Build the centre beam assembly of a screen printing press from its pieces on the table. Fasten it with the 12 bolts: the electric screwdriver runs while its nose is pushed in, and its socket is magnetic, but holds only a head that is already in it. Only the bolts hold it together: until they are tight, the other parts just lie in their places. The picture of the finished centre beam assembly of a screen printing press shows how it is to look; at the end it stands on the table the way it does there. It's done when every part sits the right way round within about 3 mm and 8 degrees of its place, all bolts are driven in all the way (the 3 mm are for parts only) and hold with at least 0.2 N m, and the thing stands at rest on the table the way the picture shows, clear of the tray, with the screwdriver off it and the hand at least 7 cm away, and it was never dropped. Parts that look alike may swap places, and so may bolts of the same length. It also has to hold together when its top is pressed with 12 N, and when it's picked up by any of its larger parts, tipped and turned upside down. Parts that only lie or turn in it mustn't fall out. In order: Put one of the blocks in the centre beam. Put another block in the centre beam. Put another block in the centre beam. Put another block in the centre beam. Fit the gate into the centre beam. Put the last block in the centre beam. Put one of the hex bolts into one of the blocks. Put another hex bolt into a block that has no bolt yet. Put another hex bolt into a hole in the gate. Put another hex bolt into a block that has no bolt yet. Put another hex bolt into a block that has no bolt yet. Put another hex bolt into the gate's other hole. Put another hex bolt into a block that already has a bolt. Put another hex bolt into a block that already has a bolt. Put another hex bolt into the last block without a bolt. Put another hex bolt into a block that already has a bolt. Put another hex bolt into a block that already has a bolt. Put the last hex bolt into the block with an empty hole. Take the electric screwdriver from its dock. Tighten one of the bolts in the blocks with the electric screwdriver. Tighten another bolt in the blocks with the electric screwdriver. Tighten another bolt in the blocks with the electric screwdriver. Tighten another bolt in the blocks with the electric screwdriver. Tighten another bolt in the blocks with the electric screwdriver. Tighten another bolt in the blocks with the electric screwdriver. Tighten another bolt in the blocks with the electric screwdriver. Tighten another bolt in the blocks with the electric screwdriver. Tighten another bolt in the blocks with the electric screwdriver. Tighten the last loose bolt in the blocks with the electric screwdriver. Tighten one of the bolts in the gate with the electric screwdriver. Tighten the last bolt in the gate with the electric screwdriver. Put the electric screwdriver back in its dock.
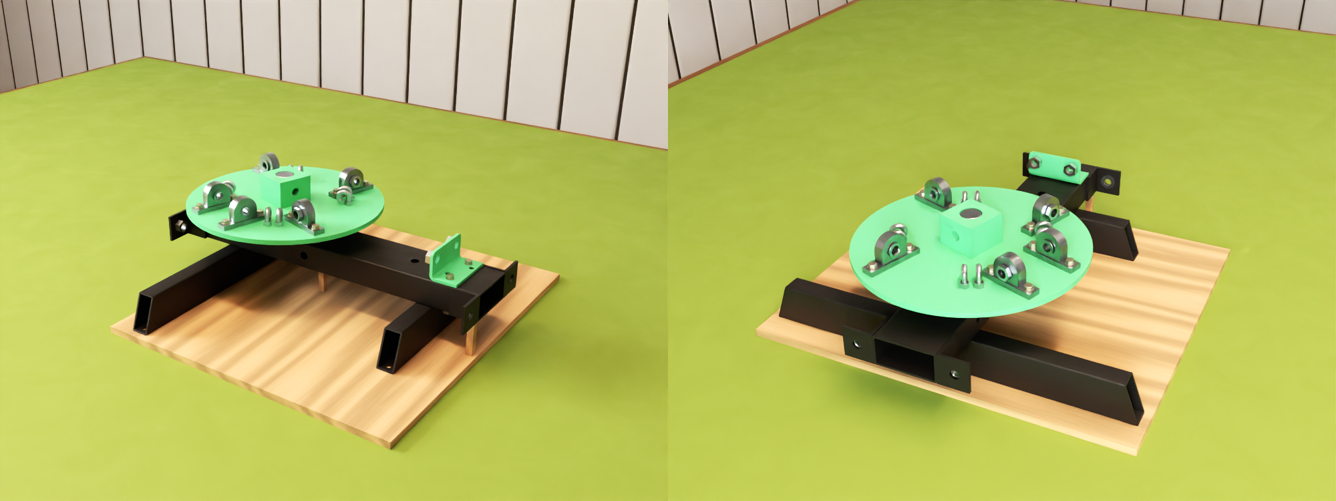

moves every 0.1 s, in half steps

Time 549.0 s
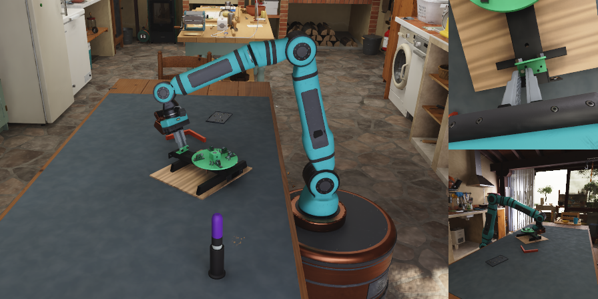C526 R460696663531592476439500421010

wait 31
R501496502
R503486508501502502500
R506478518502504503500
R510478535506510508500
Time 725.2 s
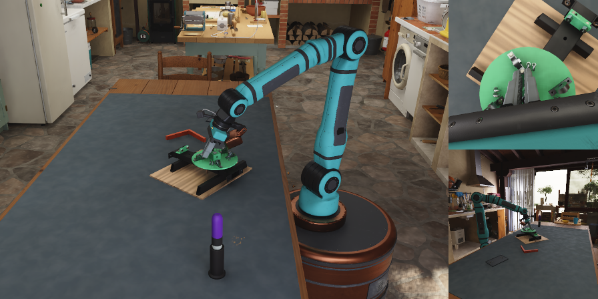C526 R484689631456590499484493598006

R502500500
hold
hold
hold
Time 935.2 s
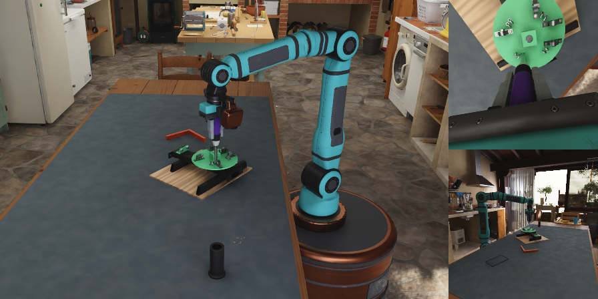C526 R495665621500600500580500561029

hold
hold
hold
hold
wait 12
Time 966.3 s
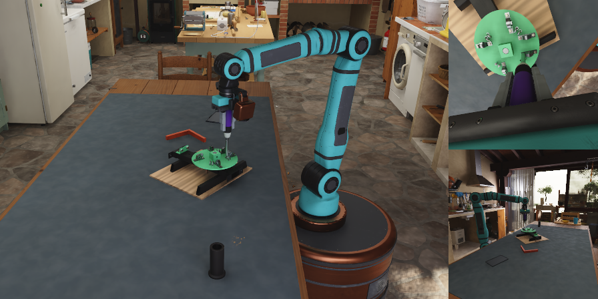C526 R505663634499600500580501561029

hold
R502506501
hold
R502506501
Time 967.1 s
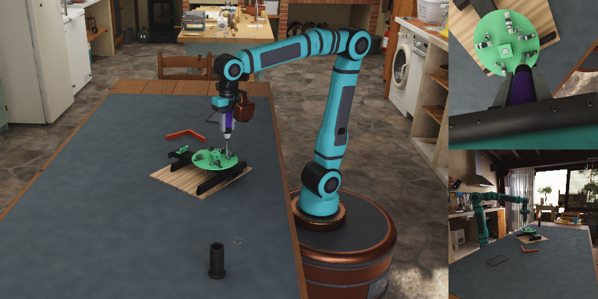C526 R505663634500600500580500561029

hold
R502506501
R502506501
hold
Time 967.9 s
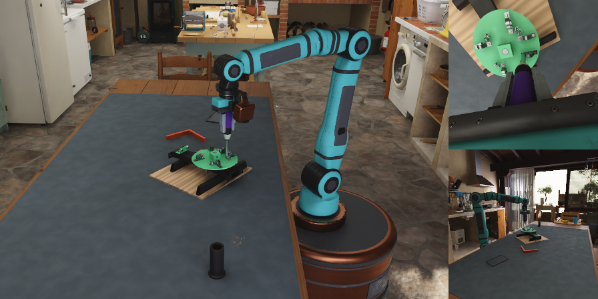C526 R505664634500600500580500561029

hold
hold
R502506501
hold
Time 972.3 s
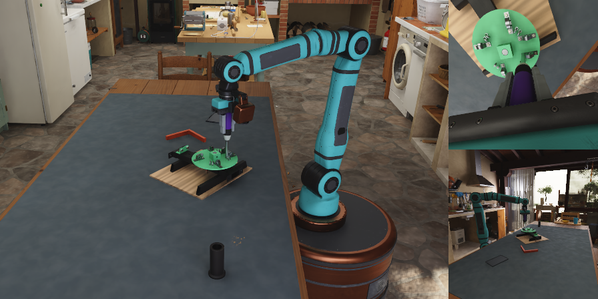C526 R505665634500600500580500561029

hold
hold
hold
hold
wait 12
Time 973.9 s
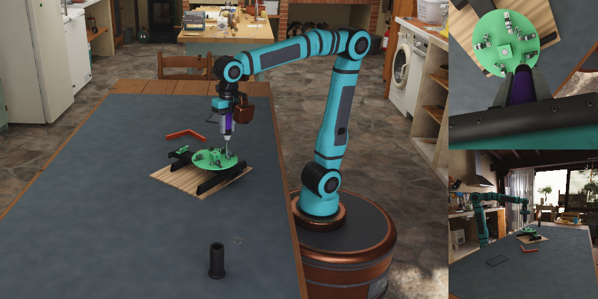C526 R505665634500600500580500561029

hold
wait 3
R502502501
R502494501
R502484501
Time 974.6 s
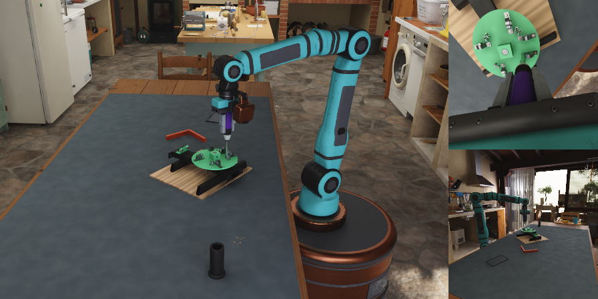C526 R505664634500600500580500561029

R500474503
R503464502
R506448505
R517452510
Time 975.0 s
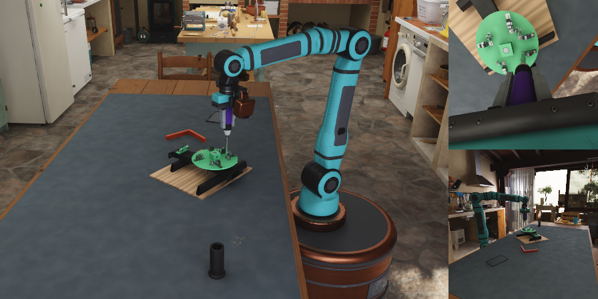C526 R505659634499600500580500561029

R533468523
R544492531
R539512527
R527522518
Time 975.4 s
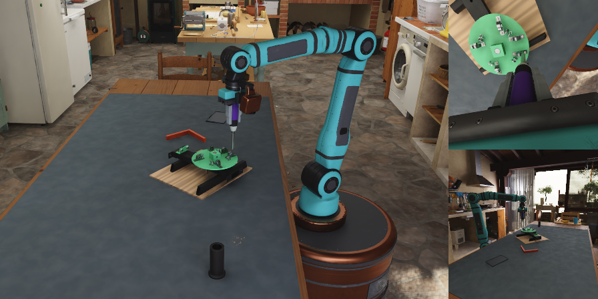C526 R511658638499600500580501561029

R512520507
R506512502
hold
R502500501
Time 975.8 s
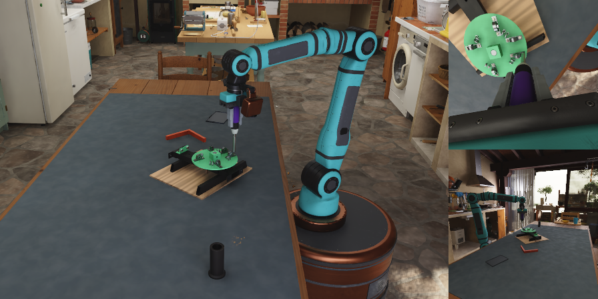C526 R512661638500600500580500561029

R502500501
hold
hold
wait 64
R502500501
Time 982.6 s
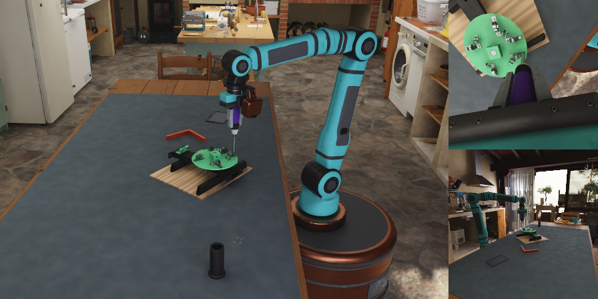C526 R512661638500600500580500561029

R502506501
R504510501
R504508501
R504504501
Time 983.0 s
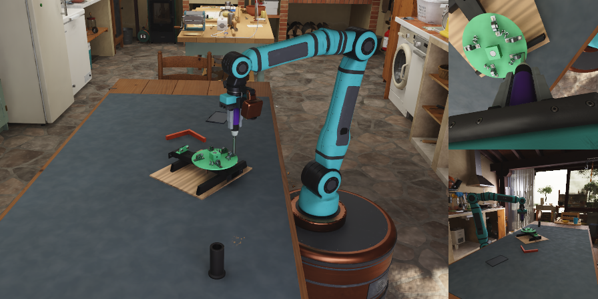C526 R512663638499600500580501561029

R502504501
hold
R502506501
hold
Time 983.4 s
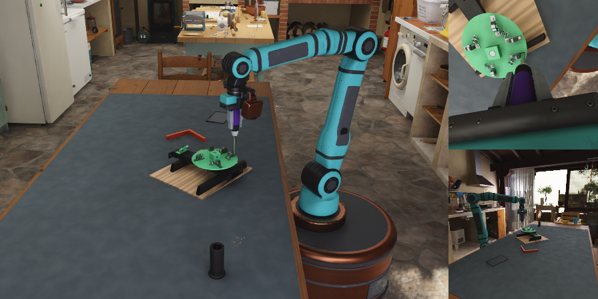C526 R512663638499600500580501561029

hold
R502504501
R502504501
hold
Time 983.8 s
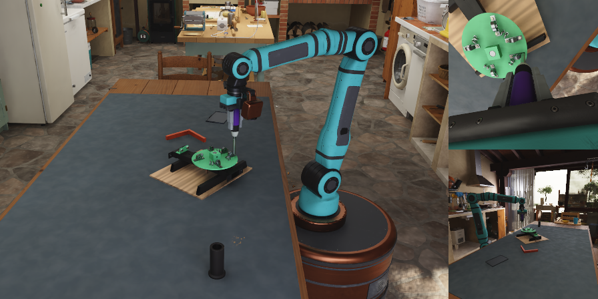C526 R512663638499600499580501561029

R502506501
hold
hold
R502506501
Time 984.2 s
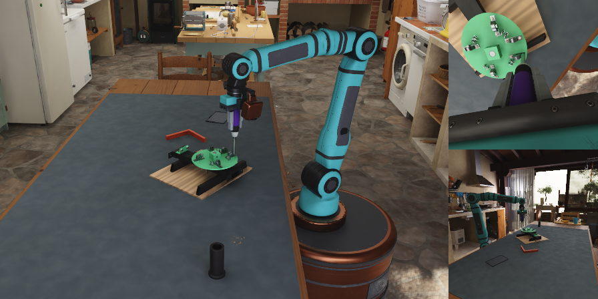C526 R512664638499600499580501561029

hold
hold
hold
hold
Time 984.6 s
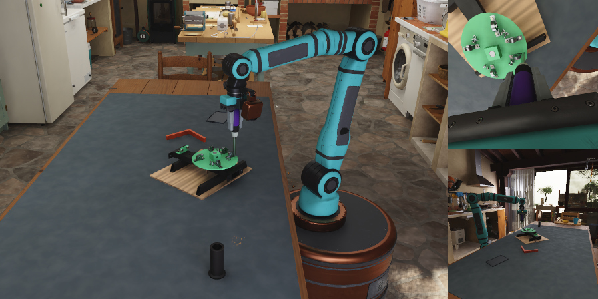C526 R512664638499600499580501561029

R502506501
hold
hold
R502506501
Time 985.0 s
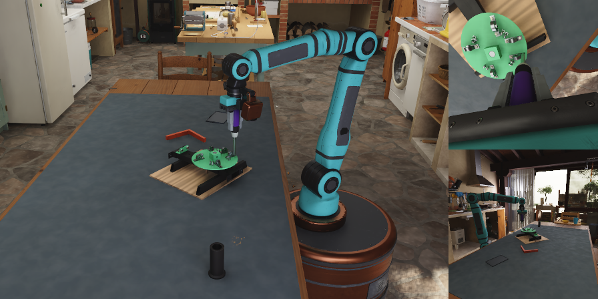C526 R512664638499600499580501561029

hold
hold
R502506501
hold
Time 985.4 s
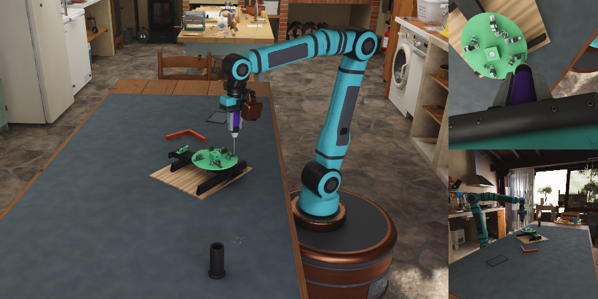C526 R512664638499600499580501561029

hold
R502506501
hold
hold
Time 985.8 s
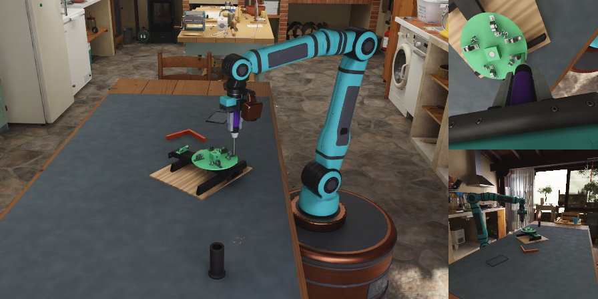C526 R512665638499600499580501561029

R503506500
hold
hold
R502506501
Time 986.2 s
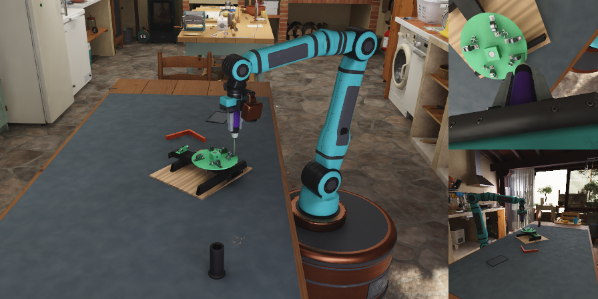C526 R512665638499600500580501561029

hold
hold
R502506501
hold
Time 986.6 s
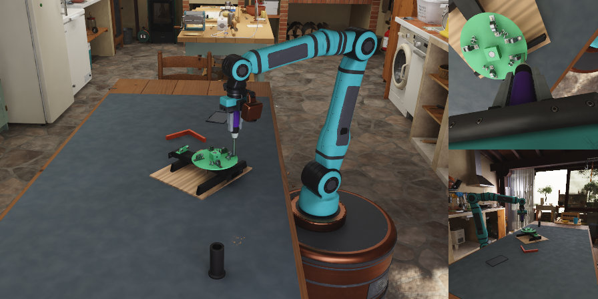C526 R512665638499600500580501561029

hold
R502506501
hold
hold
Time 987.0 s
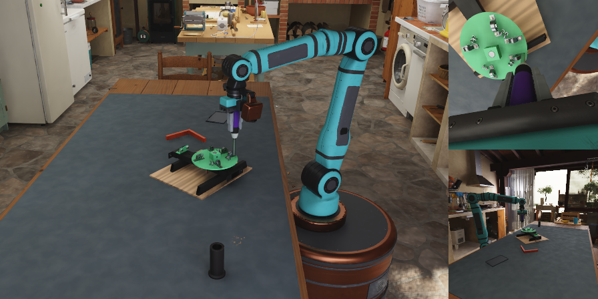C526 R512665638499600500579501561029

R503506502
hold
hold
hold
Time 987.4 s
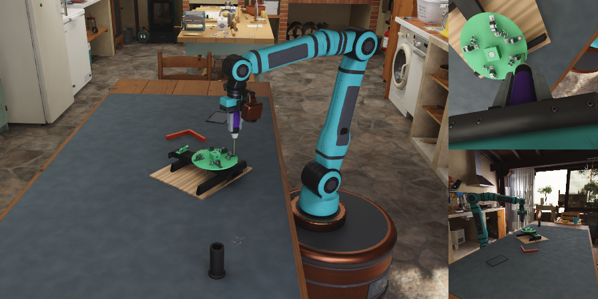C526 R512665638499600499579501561029

hold
hold
hold
hold
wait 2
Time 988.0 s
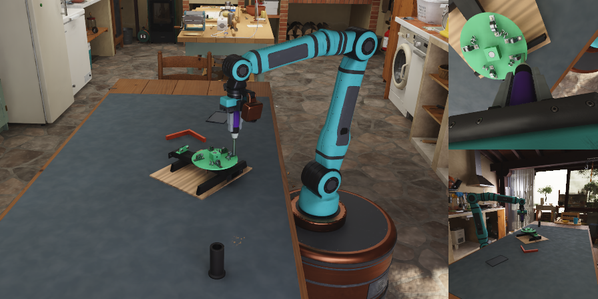C526 R512665638499600499580501561029

hold
hold
hold
hold
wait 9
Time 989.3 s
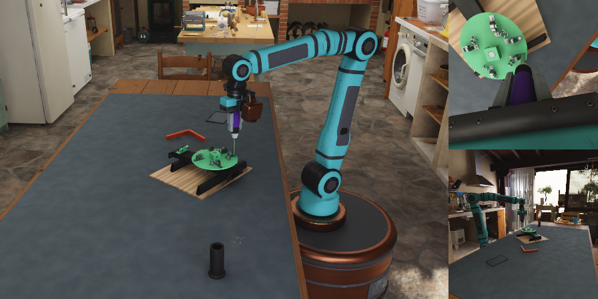C526 R512665638499600499580501561029

hold
hold
hold
hold
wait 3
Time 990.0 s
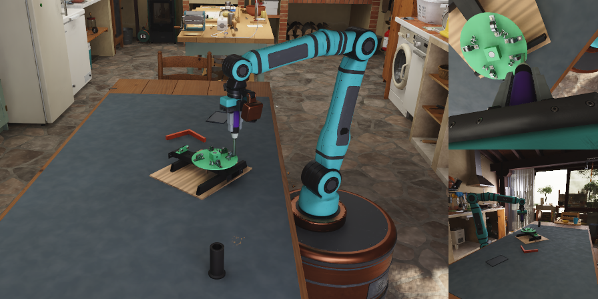C526 R512665638499600499580501561029

hold
hold
hold
hold
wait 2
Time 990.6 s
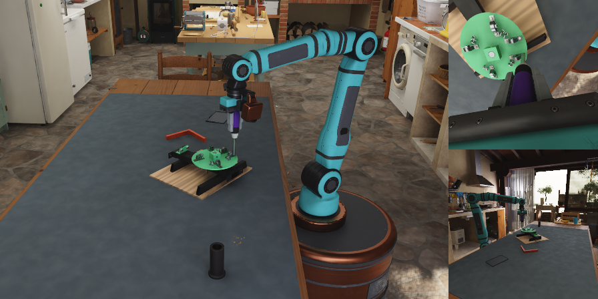C526 R512665638499600499580501561029

hold
hold
hold
hold
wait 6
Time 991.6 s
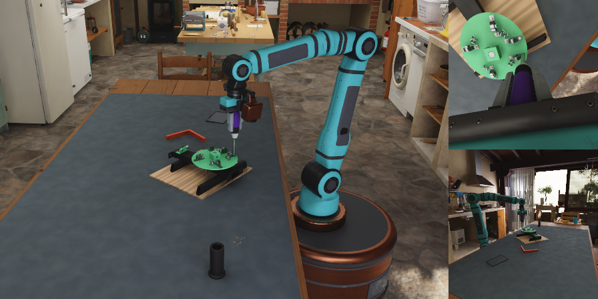C526 R512665638499600499580501561029

hold
hold
hold
hold
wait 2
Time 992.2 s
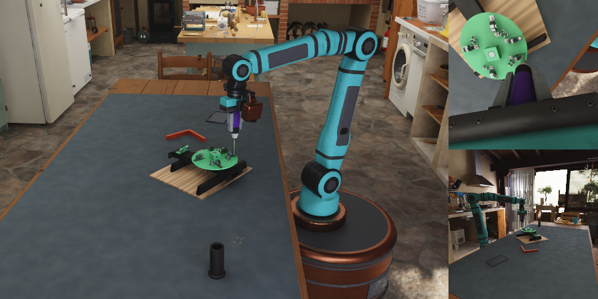C526 R512665638499600499580501561029

hold
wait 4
R502504501
R502494501
R503484500
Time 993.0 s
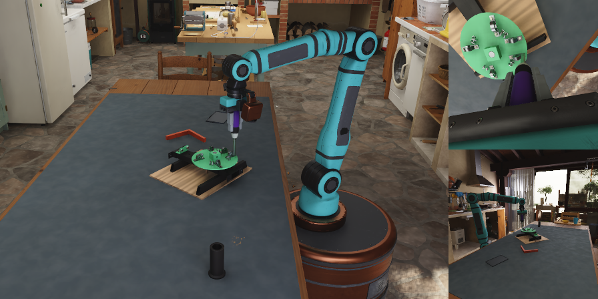C526 R512665638499600499580501561029

R503478500
R500472503
R496464509
R489466522
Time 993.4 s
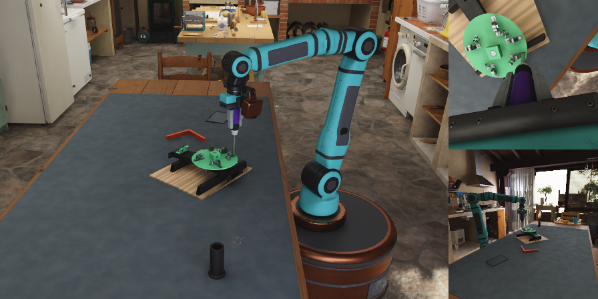C526 R511661639499600500580500561029

R479478537
R472488547
R475500543
R480506533
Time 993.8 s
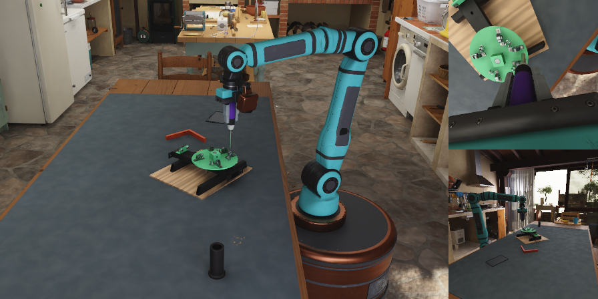C526 R507659645500600500580500561029

R488508519
R496506509
hold
R502500501
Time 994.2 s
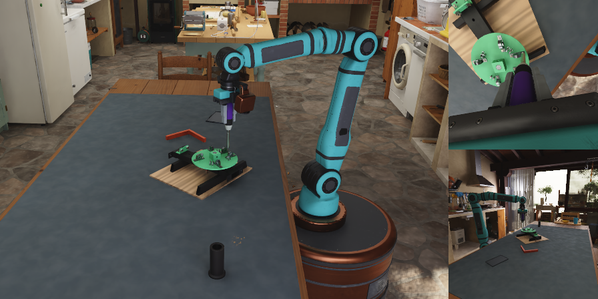C526 R506661647500600500580500561029

hold
R502498501
hold
R502498501
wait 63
R502504501
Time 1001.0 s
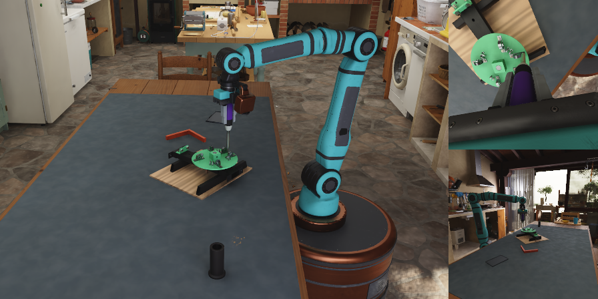C526 R506661647499600500580500561029

R502508501
hold
hold
R503502500
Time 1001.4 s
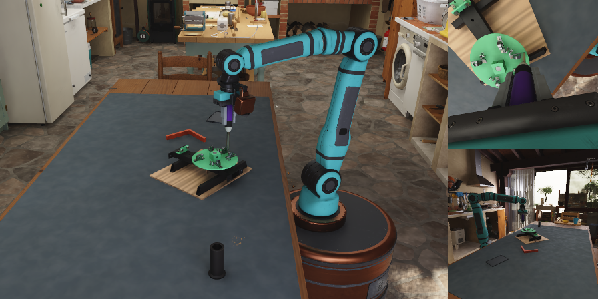C526 R506663647499600500580500561029

R503502500
R503504500
R502504501
hold
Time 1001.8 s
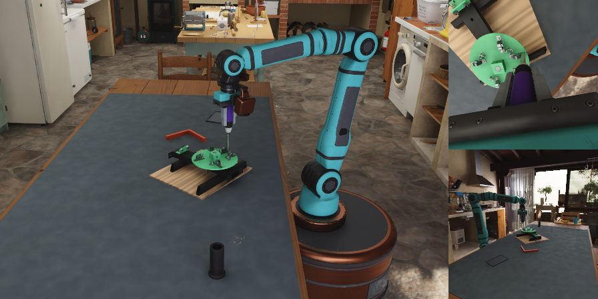C526 R506663647499600500580501561029

R502506501
hold
hold
R502506501
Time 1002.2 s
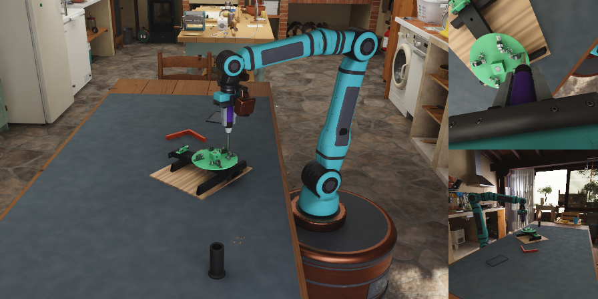C526 R506663647499600500580501561029

hold
hold
hold
R502506501
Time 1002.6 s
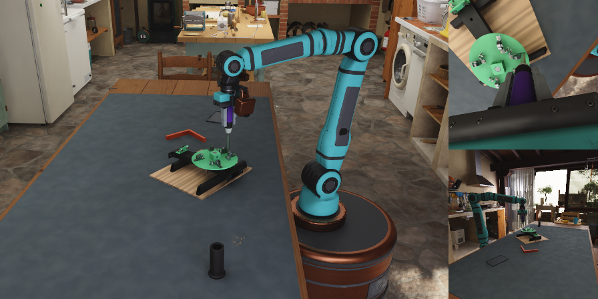C526 R506664647499600500580501561029

hold
hold
R502506501
hold
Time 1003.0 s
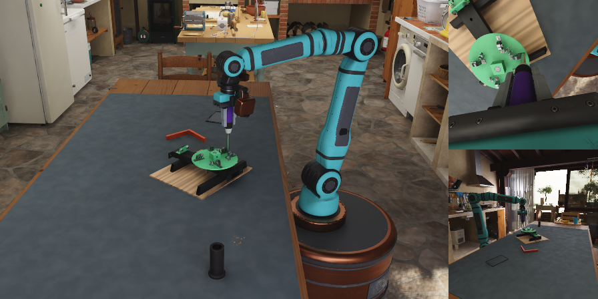C526 R506664647499600499580501561029

hold
hold
R502506501
hold
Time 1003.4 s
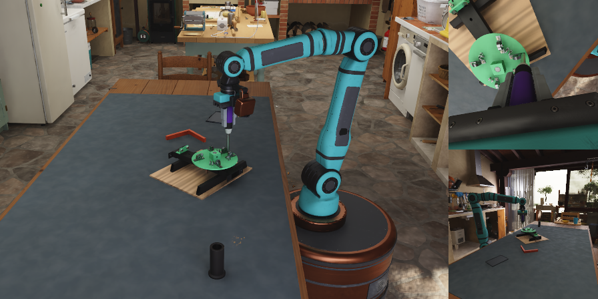C526 R506664647499600499580501561029

hold
R502506501
hold
hold
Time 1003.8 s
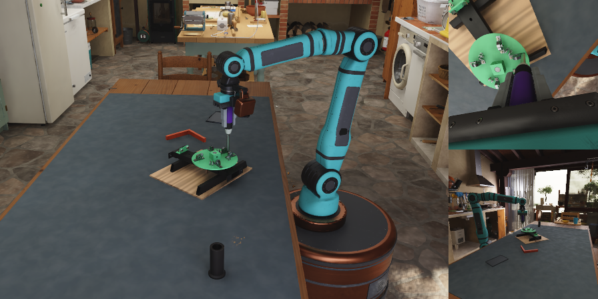C526 R506665647499600499580501561029

hold
R502506501
hold
hold
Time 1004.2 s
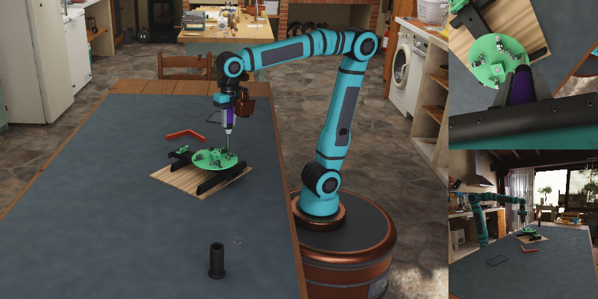C526 R506665647499600499580501561029

R502506501
hold
hold
R502506501
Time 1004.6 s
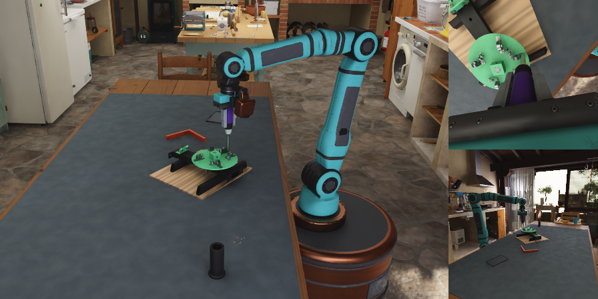C526 R506665647499600499580501561029

hold
hold
R503506500
hold
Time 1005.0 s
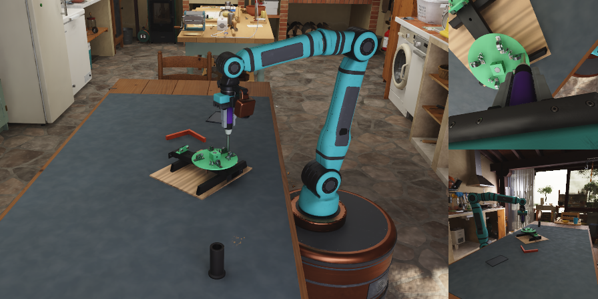C526 R506665647499600500580501561029

R502506501
R502506501
hold
hold
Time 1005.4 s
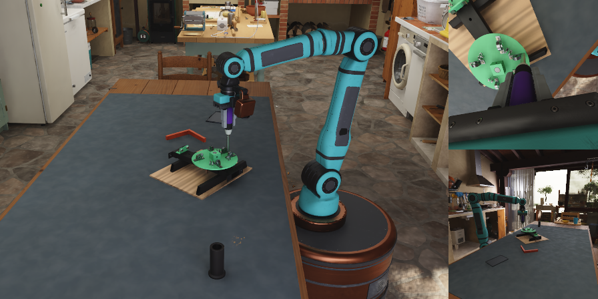C526 R506665647499600500580501561029

hold
hold
hold
hold
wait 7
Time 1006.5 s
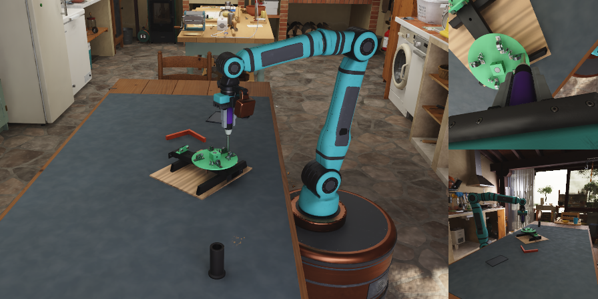C526 R506665647499600500580501561029

hold
hold
hold
hold
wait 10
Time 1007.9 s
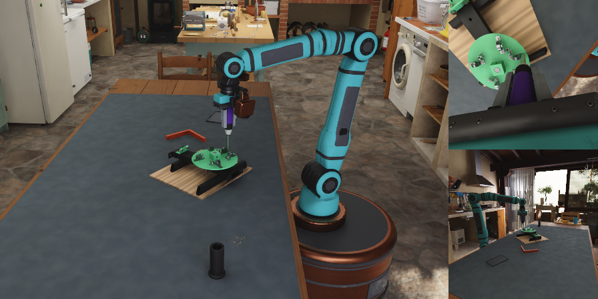C526 R506665647499600500580501561029

hold
hold
hold
hold
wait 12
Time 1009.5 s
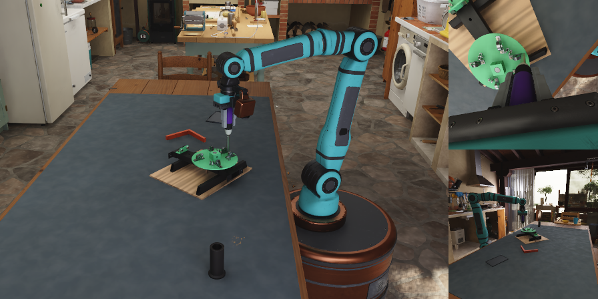C526 R506665647499600500580501561029

hold
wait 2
R503496500
R504486501
R504476501
